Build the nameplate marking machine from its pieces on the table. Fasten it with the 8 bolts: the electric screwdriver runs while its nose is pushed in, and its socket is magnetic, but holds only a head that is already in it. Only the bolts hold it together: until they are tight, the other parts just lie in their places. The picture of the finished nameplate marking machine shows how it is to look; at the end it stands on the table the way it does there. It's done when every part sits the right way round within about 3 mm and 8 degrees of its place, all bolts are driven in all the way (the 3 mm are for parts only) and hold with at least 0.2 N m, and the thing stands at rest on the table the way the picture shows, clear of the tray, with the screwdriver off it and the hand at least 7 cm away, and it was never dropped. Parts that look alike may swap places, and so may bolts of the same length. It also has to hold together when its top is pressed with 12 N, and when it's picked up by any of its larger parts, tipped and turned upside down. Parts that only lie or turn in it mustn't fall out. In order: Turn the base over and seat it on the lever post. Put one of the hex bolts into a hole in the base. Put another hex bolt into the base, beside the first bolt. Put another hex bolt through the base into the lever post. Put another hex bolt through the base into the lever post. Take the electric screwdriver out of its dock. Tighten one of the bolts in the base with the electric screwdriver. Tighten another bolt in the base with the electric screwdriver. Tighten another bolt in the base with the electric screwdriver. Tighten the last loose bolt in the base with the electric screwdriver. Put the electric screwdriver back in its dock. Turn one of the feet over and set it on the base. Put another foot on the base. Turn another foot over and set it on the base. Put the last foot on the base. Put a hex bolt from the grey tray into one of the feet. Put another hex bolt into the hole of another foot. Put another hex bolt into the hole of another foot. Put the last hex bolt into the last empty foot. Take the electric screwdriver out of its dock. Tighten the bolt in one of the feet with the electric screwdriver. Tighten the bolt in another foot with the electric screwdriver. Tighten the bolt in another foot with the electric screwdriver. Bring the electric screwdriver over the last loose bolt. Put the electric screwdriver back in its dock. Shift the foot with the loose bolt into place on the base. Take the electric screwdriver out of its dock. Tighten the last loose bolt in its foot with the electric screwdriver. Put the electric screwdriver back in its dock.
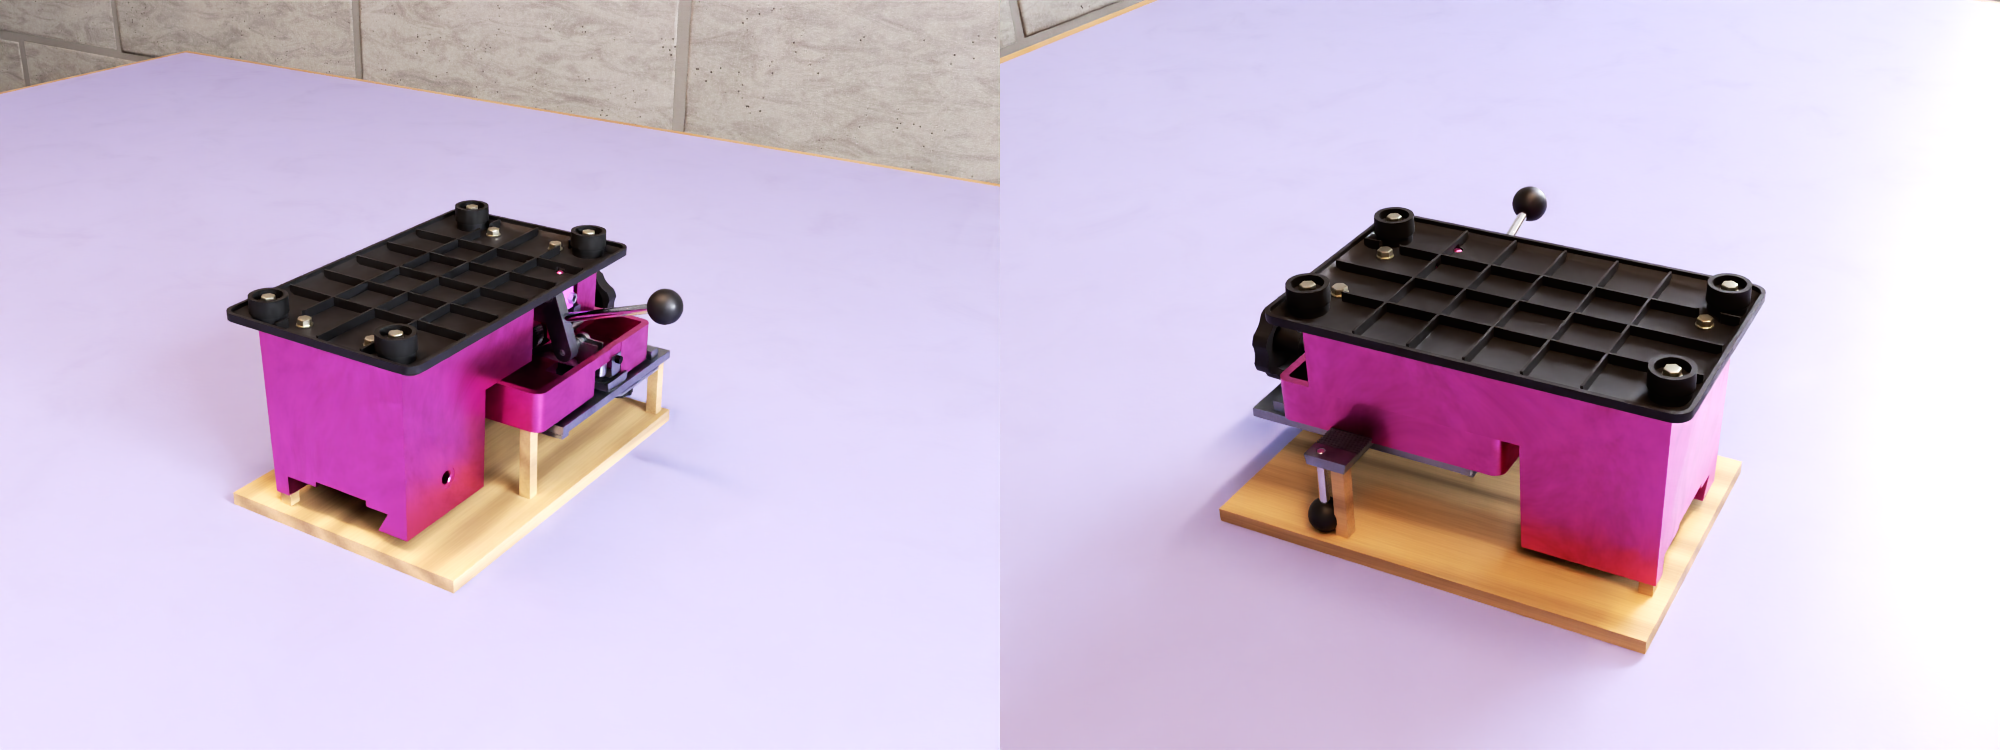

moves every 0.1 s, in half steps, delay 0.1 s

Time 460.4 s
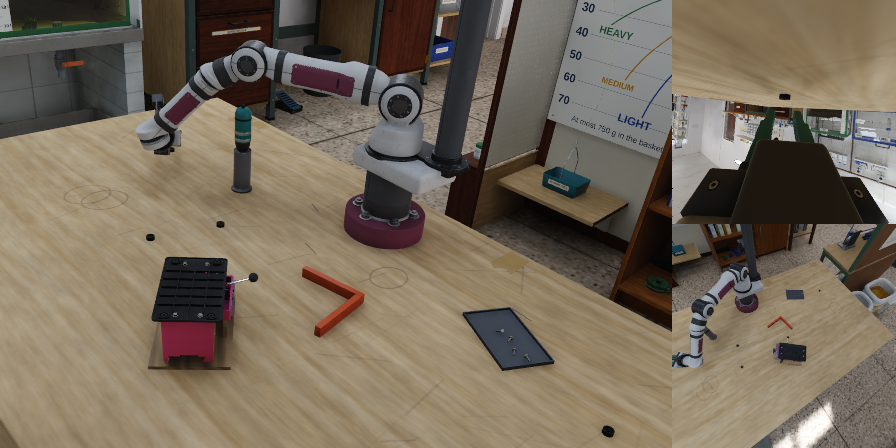C529 R410666640495542591400500494026

R500520500
R498518498
R500516498
R500512500
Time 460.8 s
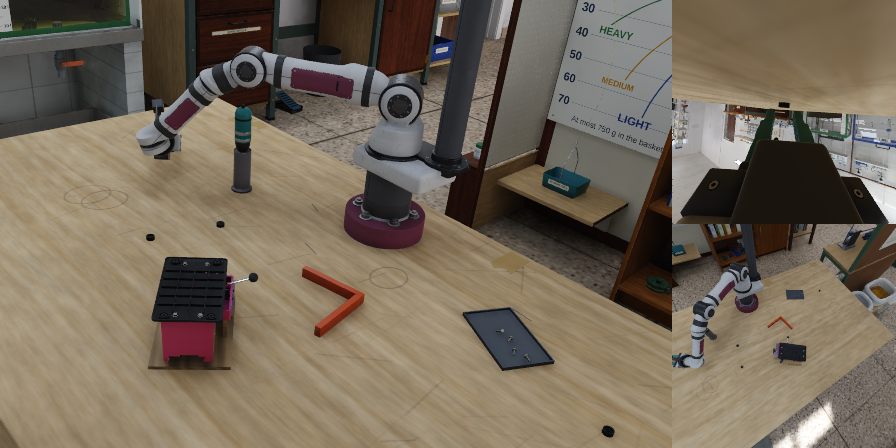C529 R410670640495542591400500494026

R500506500
hold
hold
R500500500500500500474
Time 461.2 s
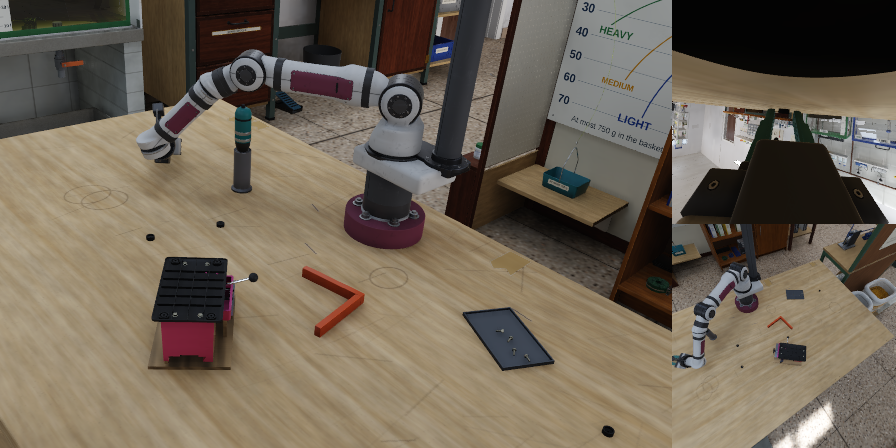C529 R410671640495542591400500494026

hold
hold
hold
hold
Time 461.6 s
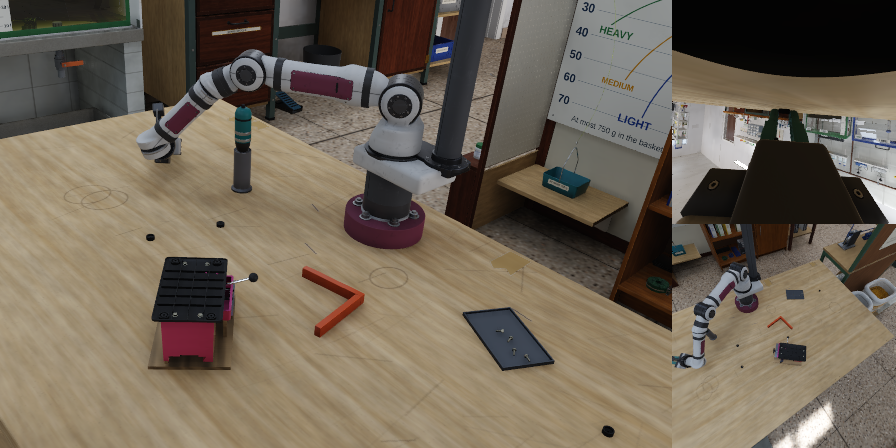C529 R410671640495542591400500494015

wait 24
R500492500
R502480500
R504466486488502500500
R508458464470502500500
R511464446456502498500
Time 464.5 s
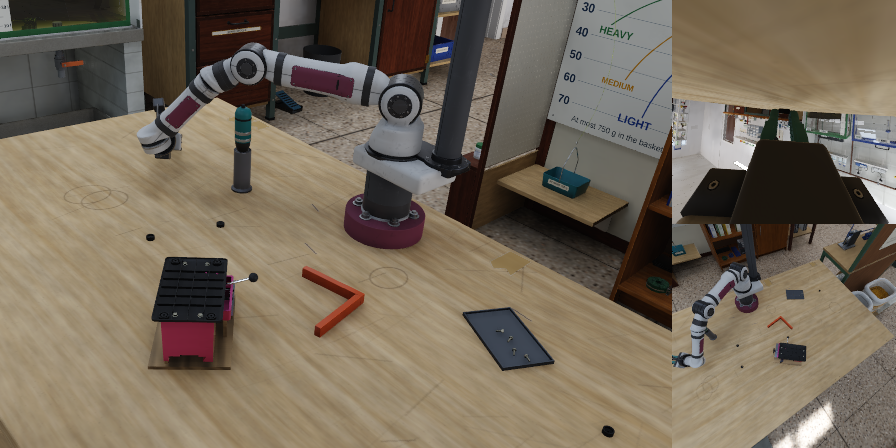C529 R410668639495545589400500494015

R515474436446504497500
R517484434442504497500
R517490434442504497500
R517494434442504497500
